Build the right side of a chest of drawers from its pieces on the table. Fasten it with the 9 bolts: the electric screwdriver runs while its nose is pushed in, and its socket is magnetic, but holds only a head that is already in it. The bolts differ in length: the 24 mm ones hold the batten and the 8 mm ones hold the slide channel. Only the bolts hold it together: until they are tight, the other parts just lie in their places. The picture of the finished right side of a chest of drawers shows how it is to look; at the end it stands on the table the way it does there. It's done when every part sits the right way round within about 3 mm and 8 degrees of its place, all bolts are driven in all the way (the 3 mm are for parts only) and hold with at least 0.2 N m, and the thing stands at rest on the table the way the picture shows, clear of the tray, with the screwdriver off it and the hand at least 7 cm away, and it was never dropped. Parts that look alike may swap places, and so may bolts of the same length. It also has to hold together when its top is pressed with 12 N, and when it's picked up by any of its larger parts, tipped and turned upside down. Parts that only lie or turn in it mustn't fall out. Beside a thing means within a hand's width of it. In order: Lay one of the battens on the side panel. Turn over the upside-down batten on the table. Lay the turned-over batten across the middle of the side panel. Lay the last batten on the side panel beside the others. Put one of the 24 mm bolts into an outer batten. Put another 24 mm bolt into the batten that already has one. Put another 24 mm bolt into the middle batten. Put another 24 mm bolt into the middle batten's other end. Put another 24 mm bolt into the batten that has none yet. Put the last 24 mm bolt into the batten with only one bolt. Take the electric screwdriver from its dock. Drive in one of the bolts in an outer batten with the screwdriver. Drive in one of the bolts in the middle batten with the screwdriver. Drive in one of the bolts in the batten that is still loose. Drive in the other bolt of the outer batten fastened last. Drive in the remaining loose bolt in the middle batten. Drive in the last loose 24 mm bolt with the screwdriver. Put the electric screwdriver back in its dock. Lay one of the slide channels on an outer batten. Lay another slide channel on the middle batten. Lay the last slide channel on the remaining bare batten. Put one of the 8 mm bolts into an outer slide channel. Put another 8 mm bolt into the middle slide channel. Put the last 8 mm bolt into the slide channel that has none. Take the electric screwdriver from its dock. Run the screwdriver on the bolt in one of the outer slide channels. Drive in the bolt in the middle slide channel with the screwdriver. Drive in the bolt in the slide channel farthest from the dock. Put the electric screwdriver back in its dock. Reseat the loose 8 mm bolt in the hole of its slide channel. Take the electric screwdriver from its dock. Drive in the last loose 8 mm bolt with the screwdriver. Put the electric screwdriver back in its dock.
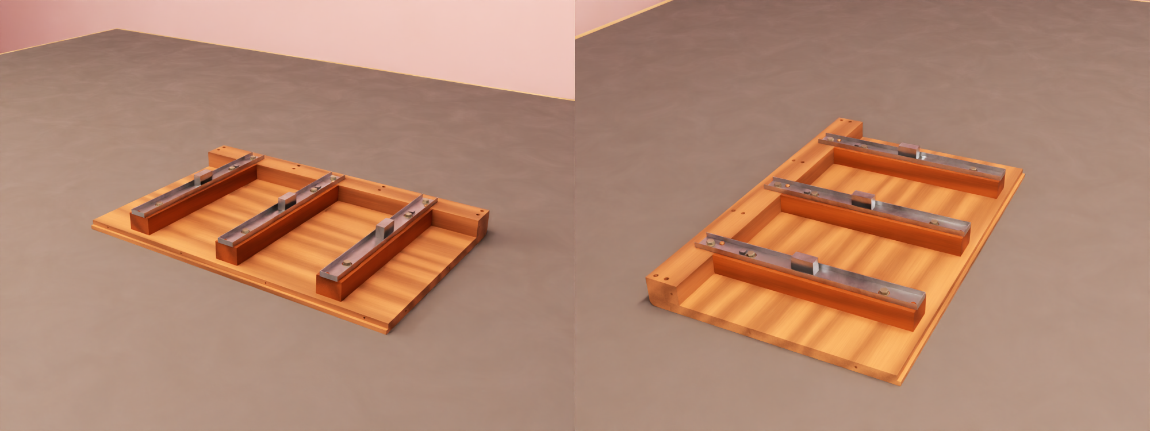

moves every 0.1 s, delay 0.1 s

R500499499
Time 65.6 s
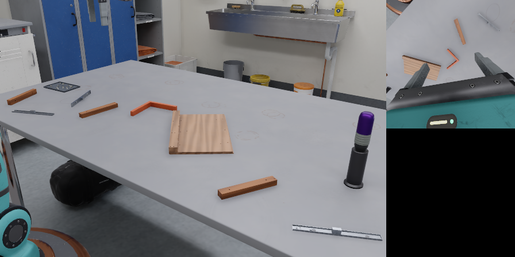C523 R419538576500600500446500584110

hold
hold
R499498498
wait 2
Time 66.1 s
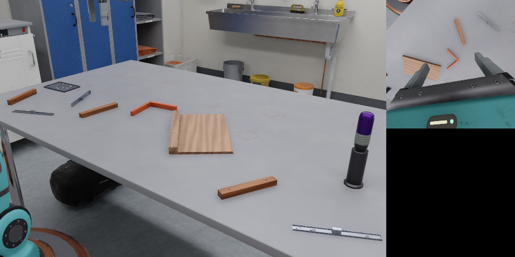C523 R419538576500600499446500584110

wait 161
R499499499
R497501500
R492504502500499500460
R482511507500496500460
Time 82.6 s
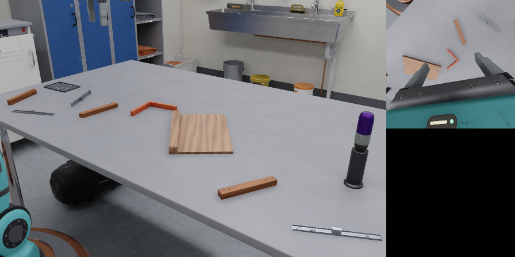C523 R419538576500600499446500584110

R471518513500494500460
R460525518500492500480
R453529521501491500500
R450529521501491500500
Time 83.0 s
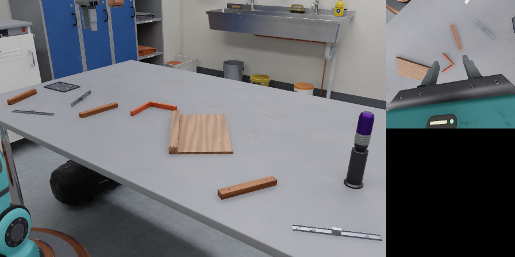C523 R409545581500600499440501580056

R449529521501491500500
R449529521500491501500
R449530522500491501500
R449531521500490501500
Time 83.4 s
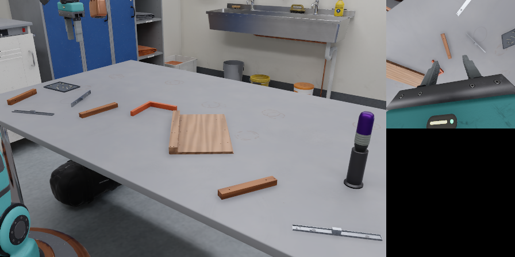C523 R391556590500600499432501573056

R449532522501490501500
R450532522501491501500
R450531523501491501500
R450530523501491500500
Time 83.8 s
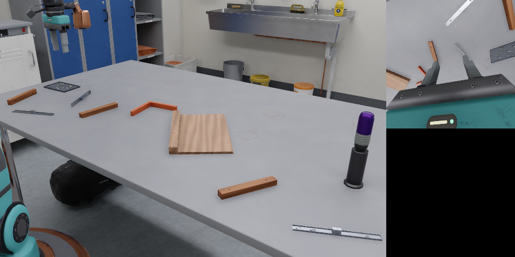C523 R376566597500600499424501565056

R450529522500491500500
R450529521500491501500
R450529520500491501500
R451530520501490501500
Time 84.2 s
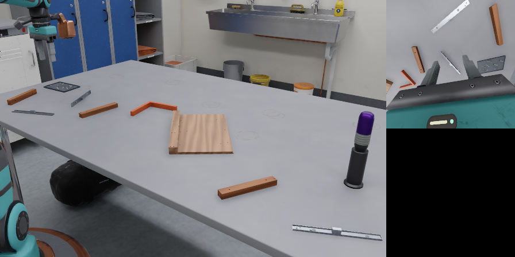C523 R358577605501600499418501557056

R451530521501490501500
R451530522501491501500
R450529523501491501500
R451529523500491500500
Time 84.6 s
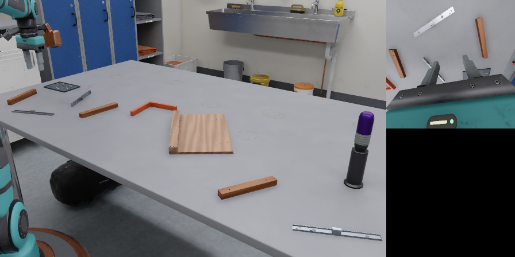C523 R339589614500600499411500545056

R452529523500491500500
R458529521500492500500
R465527517501493501500
R477525510
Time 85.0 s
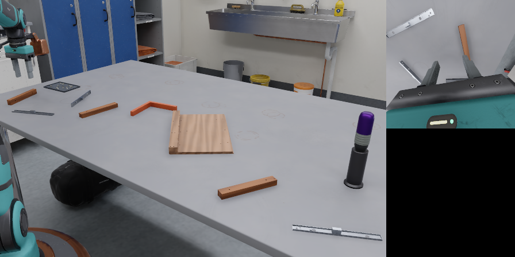C523 R323600623501600499407501536056

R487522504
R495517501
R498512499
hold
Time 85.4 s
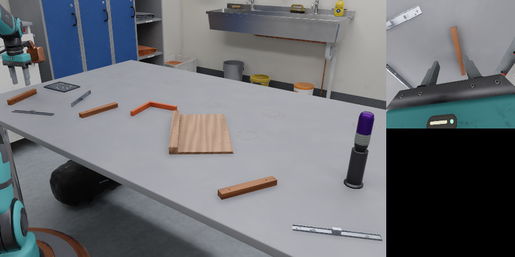C523 R319607625500600500406500533056

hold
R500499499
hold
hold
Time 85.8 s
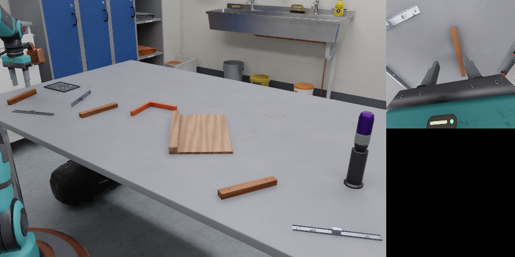C523 R318608625500600500406500533056

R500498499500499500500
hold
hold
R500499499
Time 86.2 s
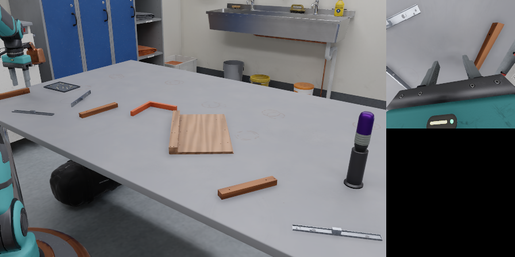C523 R319608625500600500405500532056

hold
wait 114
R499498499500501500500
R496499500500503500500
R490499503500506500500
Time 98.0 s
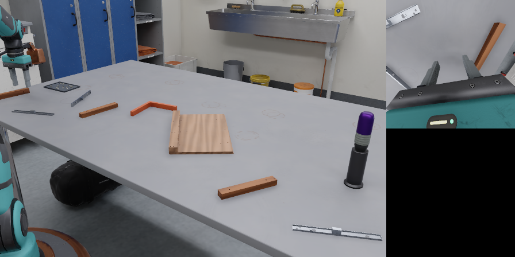C523 R319608625500600500405500533056

R477499509500514500500
R464499515500522500500
R455499519500528500500
R455498519500529500500
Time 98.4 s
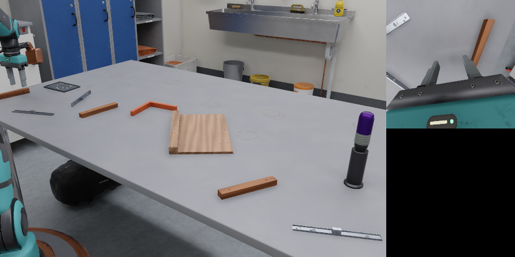C523 R314608627500600500409500542056

R465498514500523500500
R478498508500515500500
R490498503
hold
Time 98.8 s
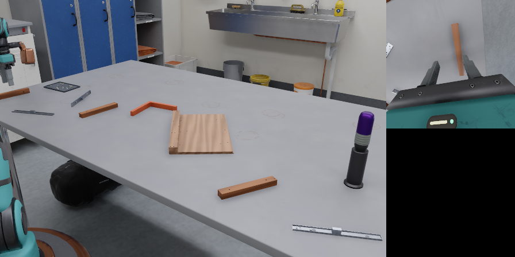C523 R300609633500600499427500569056

hold
hold
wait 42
R499500499
R500502499
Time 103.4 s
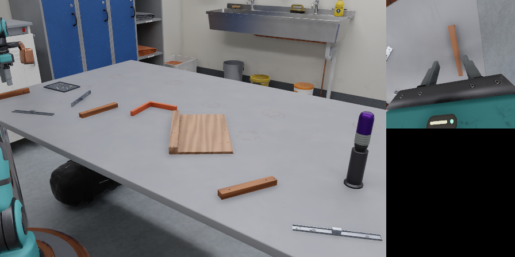C523 R299608634500600500430500571056

R501507501
R504513503
R504517504
R503519502
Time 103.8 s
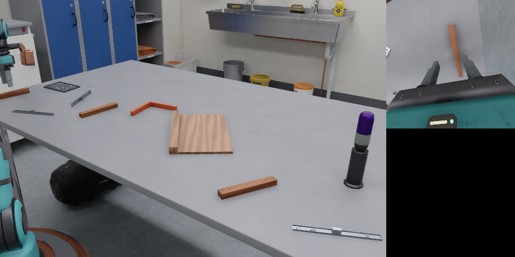C523 R299611635500600500430500571056

R501518501
R500517499
R500514499
R500509499
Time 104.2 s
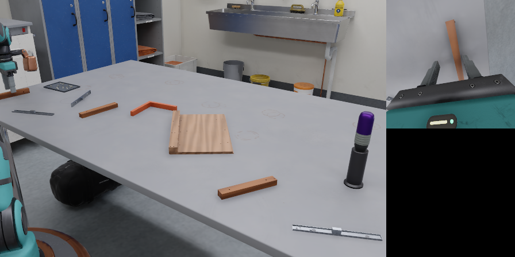C523 R300617636500600499430500571056

R501504498
R502501497
R503498496
R503496495
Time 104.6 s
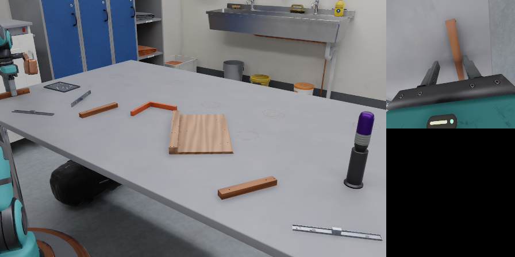C523 R300621635500600499430500571056

R503494495
R503494495
R504494496
R504495496
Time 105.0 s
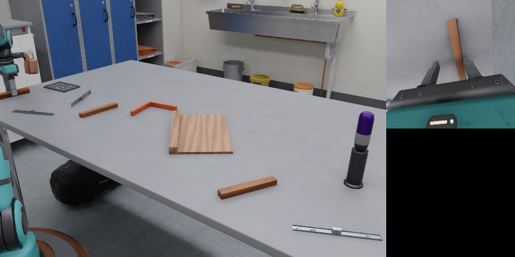C523 R301620634500600500430500571056

R504496495
R503497495
R504497495
R504497495
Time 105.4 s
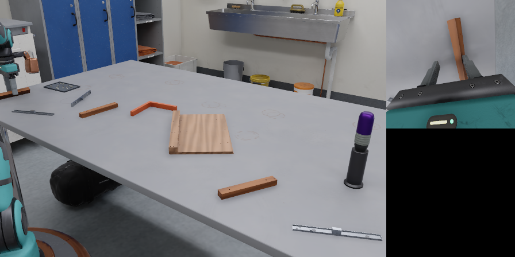C523 R303619633500600500429500571056

R503494496
R501491497
R498488499
R495488500
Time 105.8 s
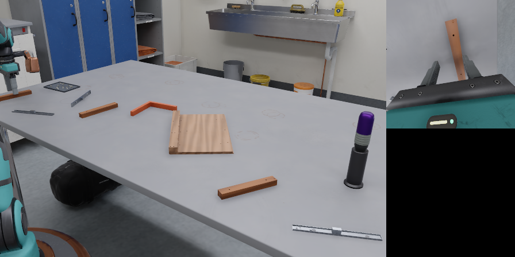C523 R304617632500600500430500571056

R492487501
R490487501
R491489501
R493492500
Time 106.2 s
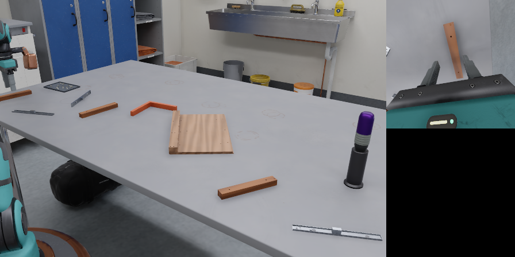C523 R302613632500600500430500571056

R496495500
hold
hold
hold
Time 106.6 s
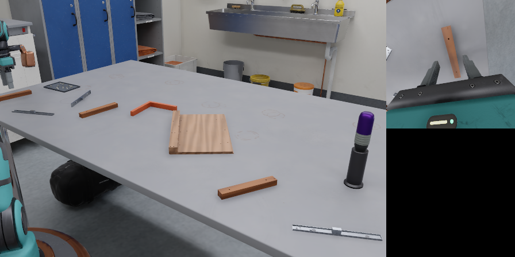C523 R300612633500600500430500571056

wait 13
R500499500
R501501501
R502504504
R506509508501501500500
R508514511
R508516511
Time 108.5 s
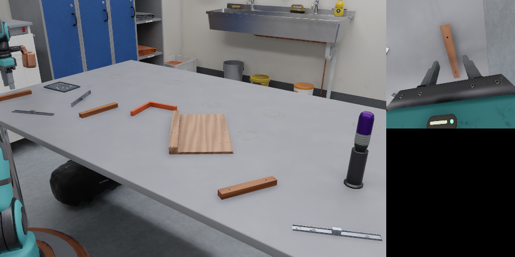C523 R301613634500600500430500571056

R506517508500500500500
R503516504
R502516501
R500512499
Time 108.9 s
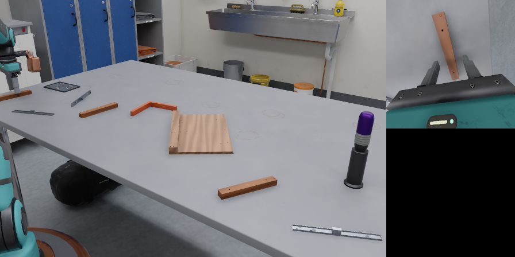C523 R303619638500600500430500571056

R500507499
hold
hold
R500499499500500500460
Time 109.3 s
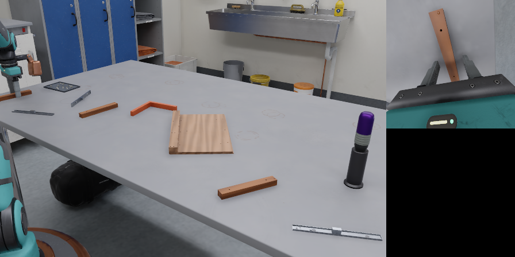C523 R303623638500600500430500571056

R500499499500500500460
R500498499500500500460
R500498499500500500490
R500498499500500500490
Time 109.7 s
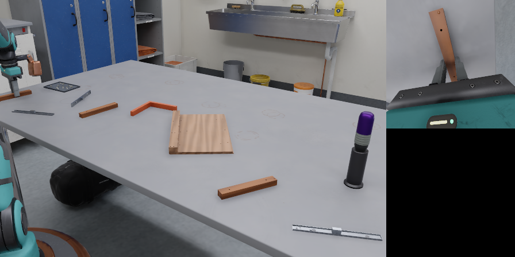C523 R303623638500600500430500571021

R500499499500500500490
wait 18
R499495499
R499491499
R501481498
R505472496501499500500
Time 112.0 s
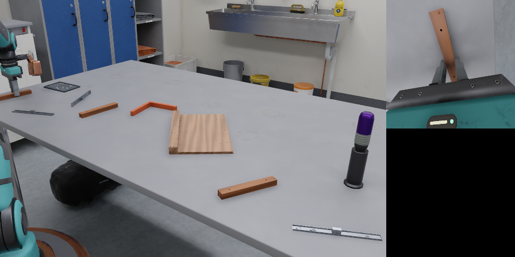C523 R303622638500600500430500571021

R514469491501495500500
R526473484500491500500
R538483476500487500500
R547491470500485500500
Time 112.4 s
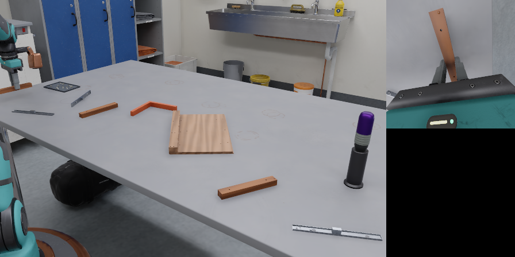C523 R307613636499600500427499568021

R552496465500483500500
R554497464500482500500
R554497464500482499500
R554496465500482499500
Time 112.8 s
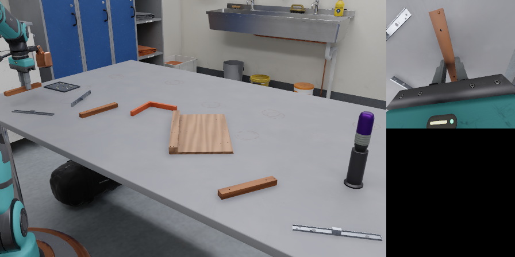C523 R324611625499600500415499552021

R553495466500482499500
R553495466500482500500
R553495466500482500500
R553497465500482499500
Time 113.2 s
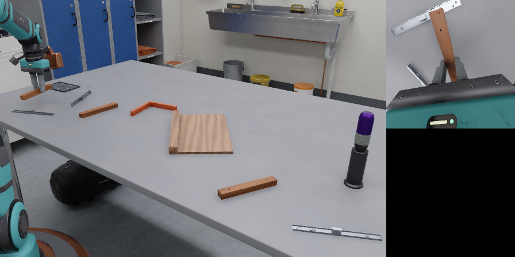C523 R343611613499600500405499532021

R553497464500482499500
R553498464500482499500
R554498465500482500500
R554499467500482499500
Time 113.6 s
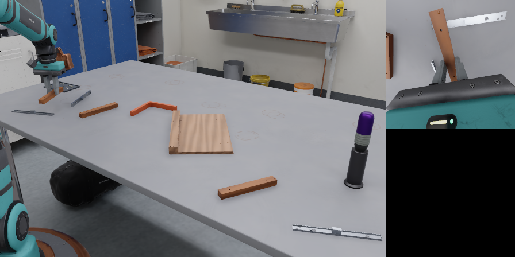C523 R362610601499600500401499511021

R554498468500483499500
R553497469500483499500
R554497468500482500500
R554497466499482500500
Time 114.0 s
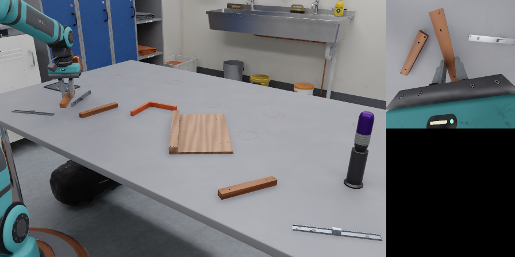C523 R378610591499600500400499492021

R555497465499482499500
R554497465500482499500
R554498465500482499500
R554498466500482499500
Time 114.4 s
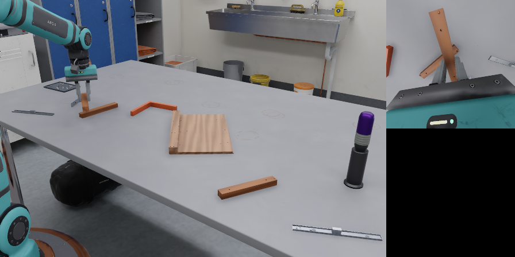C523 R399609578499600499405499468021

R555497467500482499500
R555496467500482499500
R555496466500482499500
R555497465499482499500
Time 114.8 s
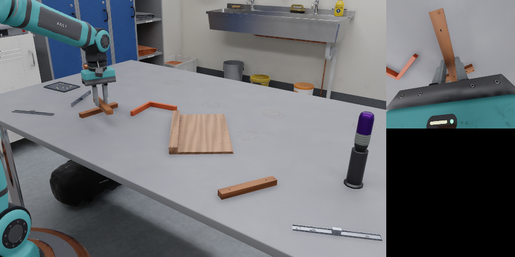C523 R418609566499600500415499447021

R556497465499482499500
R556497466499483499500
R556497466500483499500
R556497466500482499500
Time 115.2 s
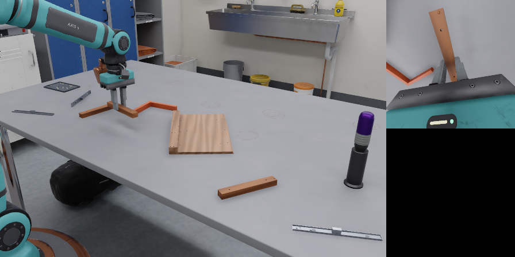C523 R437608554499600499428499430021

R555498466500482500500
R554498467499482500500
R554499468499482499500
R554498468499482499500
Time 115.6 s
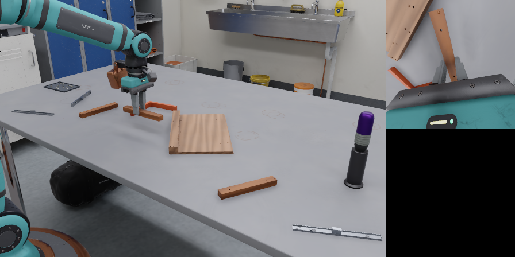C523 R456608542499600500445499416021

R554499467500482499500
R554499467500483499500
R554499467500483499500
R553500466499482499500
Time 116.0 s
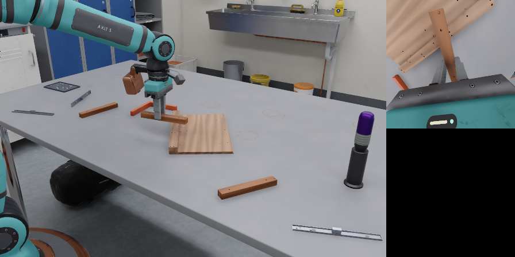C523 R474608531499600500465500406021

R554499466499482499500
R553499466499482499500
R549500471500484499500
R542503476500487500500
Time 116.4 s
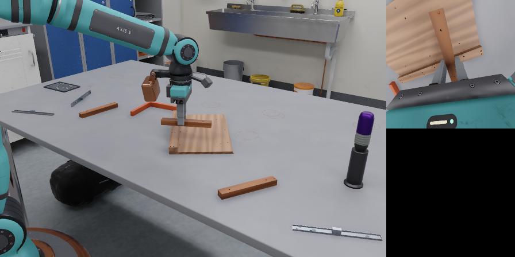C523 R490608520500600499484499401021

R530509484499491500500
R517516491
R506517496
R500513499500500499500
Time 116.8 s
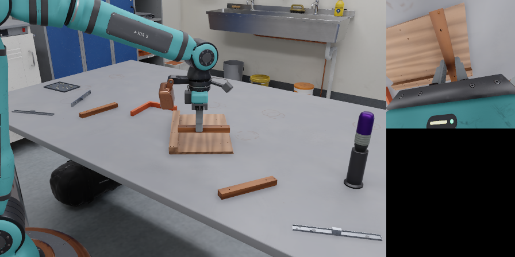C523 R504611512499600499499499400021

R499507499
hold
R499500500
hold
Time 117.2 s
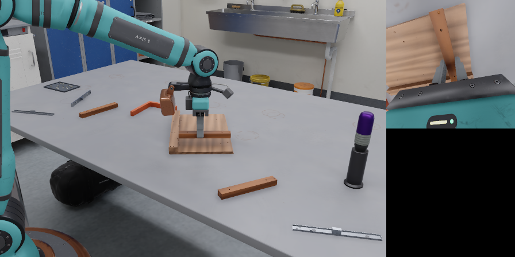C523 R505615511500600499499499400021

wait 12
R498502500501499500500
R497506501502499501500
R497511500
R498513500
